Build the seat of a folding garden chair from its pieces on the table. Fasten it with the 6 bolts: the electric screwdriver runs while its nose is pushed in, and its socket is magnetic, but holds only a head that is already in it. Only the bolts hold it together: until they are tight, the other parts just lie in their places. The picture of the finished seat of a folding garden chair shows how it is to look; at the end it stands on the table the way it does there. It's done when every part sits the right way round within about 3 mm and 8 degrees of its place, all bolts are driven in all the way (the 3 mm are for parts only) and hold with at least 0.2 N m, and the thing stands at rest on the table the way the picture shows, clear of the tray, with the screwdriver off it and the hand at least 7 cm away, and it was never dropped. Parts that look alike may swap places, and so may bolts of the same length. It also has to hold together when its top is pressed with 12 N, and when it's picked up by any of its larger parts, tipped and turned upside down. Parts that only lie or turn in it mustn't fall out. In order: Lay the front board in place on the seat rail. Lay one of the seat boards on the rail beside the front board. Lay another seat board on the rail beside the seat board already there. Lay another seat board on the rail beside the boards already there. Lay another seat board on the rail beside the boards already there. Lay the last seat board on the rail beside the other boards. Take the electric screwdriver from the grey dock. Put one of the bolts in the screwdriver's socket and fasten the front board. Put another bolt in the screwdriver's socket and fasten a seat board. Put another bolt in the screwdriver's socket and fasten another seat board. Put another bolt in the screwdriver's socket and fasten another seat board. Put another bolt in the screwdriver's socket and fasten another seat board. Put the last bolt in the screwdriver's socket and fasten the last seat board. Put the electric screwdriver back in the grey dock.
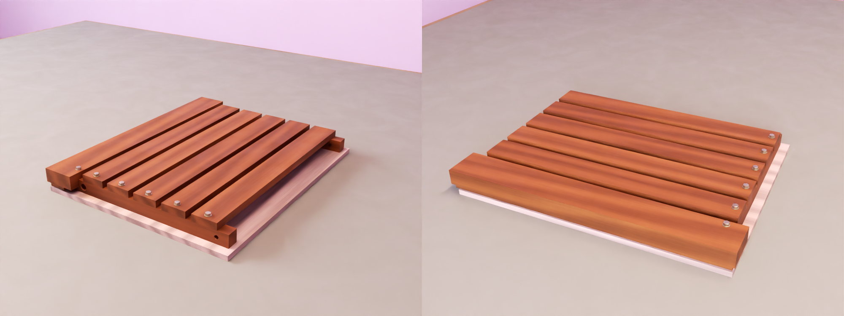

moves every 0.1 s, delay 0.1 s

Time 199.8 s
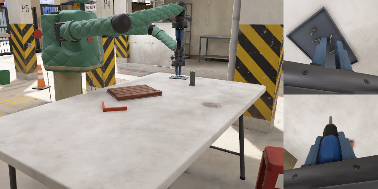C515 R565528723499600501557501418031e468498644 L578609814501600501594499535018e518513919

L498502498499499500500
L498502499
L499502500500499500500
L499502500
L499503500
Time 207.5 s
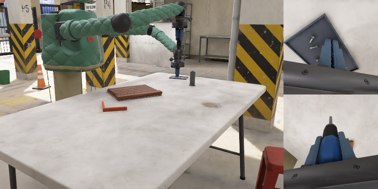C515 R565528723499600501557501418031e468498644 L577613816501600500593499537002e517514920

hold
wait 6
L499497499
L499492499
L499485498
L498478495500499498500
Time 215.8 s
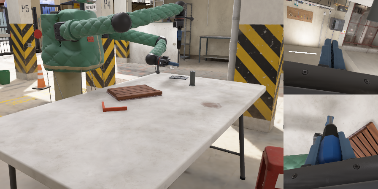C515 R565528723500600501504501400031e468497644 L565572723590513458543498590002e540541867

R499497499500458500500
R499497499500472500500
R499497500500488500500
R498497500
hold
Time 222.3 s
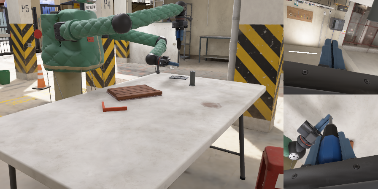C515 R565528723499600501557501418031e468498645 L565572723590513458543498590001e540541867

hold
L498499499
hold
L497500500
L495501502
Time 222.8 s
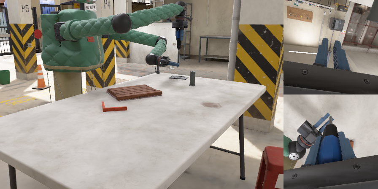C515 R565528723499600501557501418031e468498645 L565572723590513458543498590012e540541867

L492503505501500500500
L490505508502500500506
L492507513505501502500
R498497499 L496507518510502503500e498489514
R495498495 L501505524515503505500
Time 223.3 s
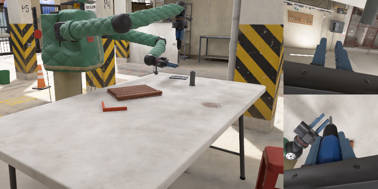C515 R565528723499600501557501418031e468498645 L562575727589518458544494590018e539542870

R491500491 L506503529519504507500e497472526
R486503484 L509504534522505508500
R481504479 L509504535523506508500e494467530
R476507473 L510507536523508509500
R474510472 L509506536522509510500e490469528
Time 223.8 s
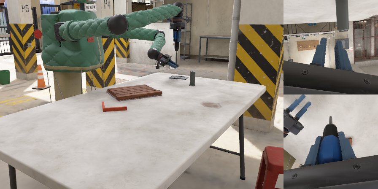C515 R559530715499600501557501418031e463500638 L566578744581543461554469578018e537527885

R474511471 L509506537522509510500
R475512470 L509506537522510510500
R474514470 L509508536521512510500e490475520
R474515470 L508508535519513510500
R474515470 L507509536519513511500
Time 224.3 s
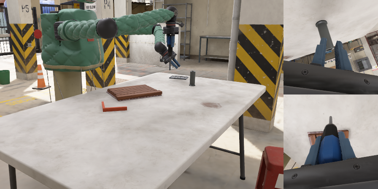C515 R546538700499600501557501418031e450504624 L572582763564570469573455551018e530512901

R475518470500500501500 L507511537518513511500
R475515469 L509509537518515512500
R475516471 L508510537517516512500e494486507
R475517471 L507509536515516512500
R476519470 L508509538515516513500
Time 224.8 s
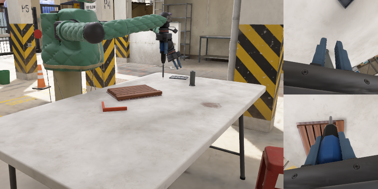C515 R534549684499600501557501418031e434510612 L576589782541589480591462514018e524503910

R479516474e478508487 L508509537514517513500
R482518479 L507512537513517513500e502497497
R487516486e489510494 L507513537512517514500
R493511492 L507512533510516513500e506498492
R495514496e501513501 L506519529508514512500
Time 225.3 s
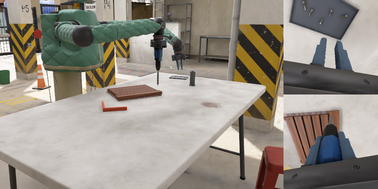C515 R525558673499600501557501418031e421514604 L581596802513599493597486479018e521501914

R498504499 L506516521506511508500
R497505500 L501522514504507505500
L500520507502503502500
R498497500 L500516502501501501500
L499510500
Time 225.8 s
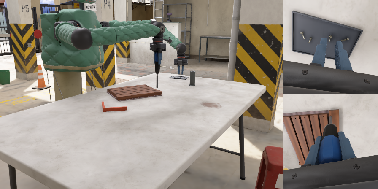C515 R525562673498600501557501418031e419517603 L583607810501600499594499465018e523504913

L499504499
hold
hold
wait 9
R499498500499500500500
R499500500
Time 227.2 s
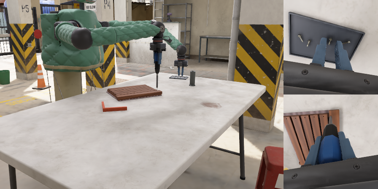C515 R525562673498600500557501418031e419517603 L583609810501600500594499465018e523505912

R499502500
R499504500
R499504500
R498505500
hold
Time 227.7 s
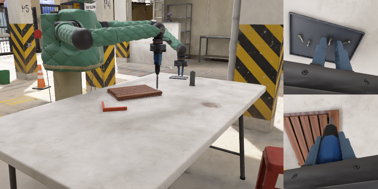C515 R525563673498600499557500418031e420518604 L583609810501600500594499465018e523505912

R498503499
R499502498
R499500498
R499499500
R499501501
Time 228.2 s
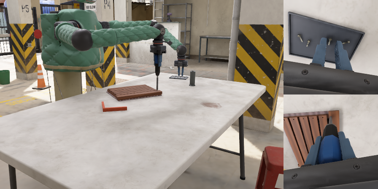C515 R525565673498600500557501418031e419519604 L583609810501600500594499465018e523505912

R499502501
R498502500
R497502500
R497503499
R498503498
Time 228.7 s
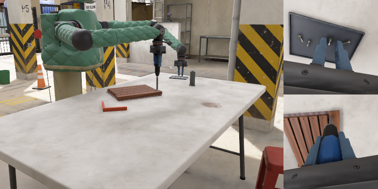C515 R525566673499600500557500418031e420519604 L583609810501600500594499465018e523505911

hold
R499503499
hold
hold
hold
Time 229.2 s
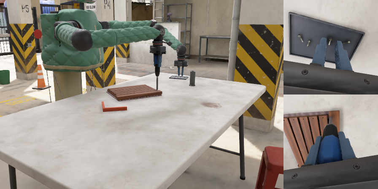C515 R525566673499600500557501418031e419520604 L583609810501600500594499465018e523505911

hold
Re506533506
hold
R498505499
hold
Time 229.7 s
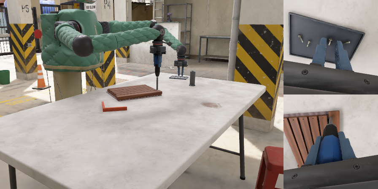C515 R525566673498600500557501418031e420527604 L583609810501600500594499465018e523505912

hold
hold
R499503499 L499499500500500500495
R499504499 L499500500500502500500e505499492
L499501500500504500500
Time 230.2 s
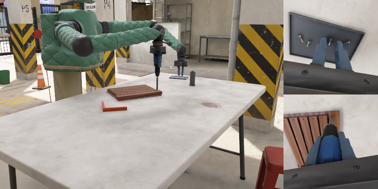C515 R525567673498600500557501418031e420527604 L583609810501600500594499465016e523505911

L499501500500504500500
L498502500
L498503500
R498503499 L499503500
R498504499 L499503500
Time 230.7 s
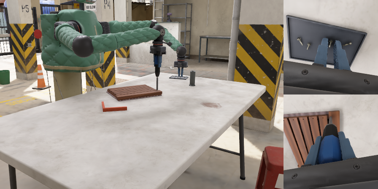C515 R525567673498600500557501418031e420527604 L583611811500600500592499461013e524505911

L499503499
L499503500
L499502500
L499498500
hold
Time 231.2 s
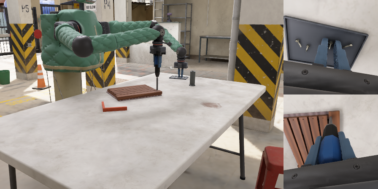C515 R525567673499600500557501418031e420528604 L583613810501600500592499461013e524506910

hold
hold
hold
hold
hold
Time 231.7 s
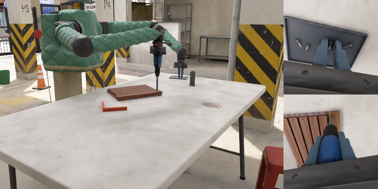C515 R525567673498600500557501418031e420528604 L583613810500600500592499461013e524506910

hold
R498504499 L499497500500500500487
hold
hold
hold
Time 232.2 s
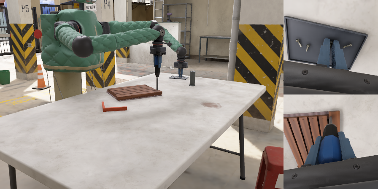C515 R525567673499600500557501418031e420528604 L583612811500600500592499461006e524506911

hold
R499504499 L499498502
L500498504
L501498505
L501498505500500499514
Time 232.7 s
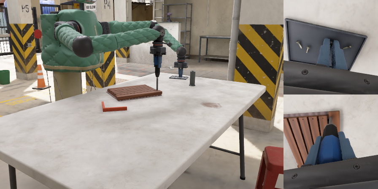C515 R525568673498600500557501418031e420528604 L583612812500600500592499461006e524506911

L501498503501500499506
hold
L499498499500500500500
R498504499
hold
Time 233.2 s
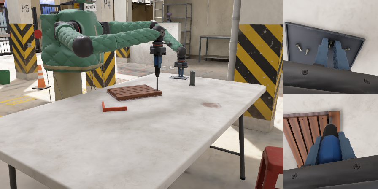C515 R525568673498600500558501418031e420528605 L584612813501600500592499461012e523506912

hold
L499494500
L499490499500500500505
L497489494
L495491489
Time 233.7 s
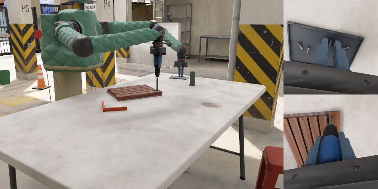C515 R525568673498600500557501418031e420528604 L584610813501600500592499461015e523506912

L496495491
hold
hold
hold
hold
